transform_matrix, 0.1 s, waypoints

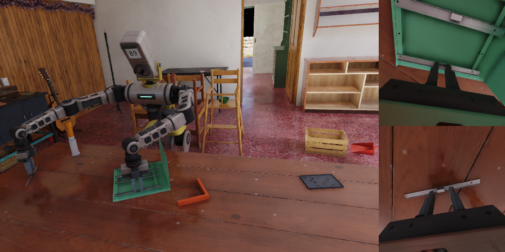R 551 -490 793, 0 -1 -100, -83 -56 0, 35. L 564 148 786, 0 0 -100, -54 84 0, 17. Base. Camera 1329 667 1417, -88 -30 -37, -30 95 -6
right matrix: 0.556 -0.831 0.000 0.551 -0.831 -0.556 -0.007 -0.490 0.006 0.004 -1.000 0.793; gripper: 0.035
left matrix: -0.841 -0.542 -0.005 0.564 -0.542 0.841 -0.002 0.148 0.005 0.001 -1.000 0.786; gripper: 0.017
base: 0.000 0.000 0.000

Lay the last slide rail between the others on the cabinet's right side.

right matrix: 0.549 -0.836 0.001 0.553 -0.836 -0.549 -0.008 -0.488 0.007 0.003 -1.000 0.781
left matrix: -0.835 -0.550 -0.008 0.564 -0.550 0.835 0.001 0.148 0.006 0.005 -1.000 0.786; gripper: 0.000
